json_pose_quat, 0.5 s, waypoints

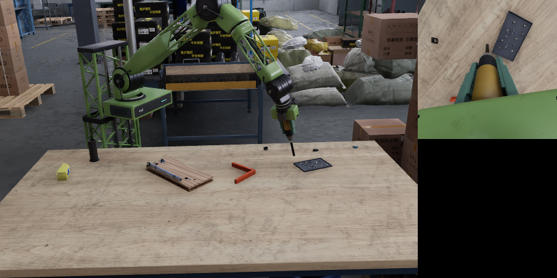R 988 4 151, 12 26 -96, 99 -6 11, 34. Base. Camera 1609 -1727 845, -48 80 -37, 86 51 -3
{"arm": {"position": [0.988, 0.004, 0.151], "rotation": [0.053, -0.715, -0.684, -0.137], "gripper": 0.034}, "base": [0.000, 0.000, 0.000]}

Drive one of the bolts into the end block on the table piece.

{"arm": {"position": [0.996, -0.008, 0.141], "rotation": [0.090, -0.791, -0.559, -0.232], "gripper": 0.023}}
